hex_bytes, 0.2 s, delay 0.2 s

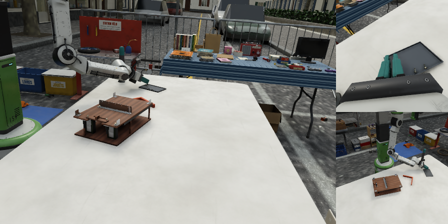R -109 467 1720, 67 47 57, 65 0 -76, 11. Base. Camera 1266, 2 36 93, 100 -7 0

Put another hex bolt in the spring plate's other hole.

7C980180C800800800E2F800800800
